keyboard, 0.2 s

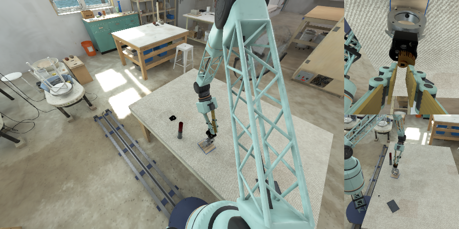R 311 762 485, 33 76 -56, 86 0 50, 19. Base. Head 12 50. Camera 1014, 0 77 64, 100 0 0

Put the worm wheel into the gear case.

> f8 x9
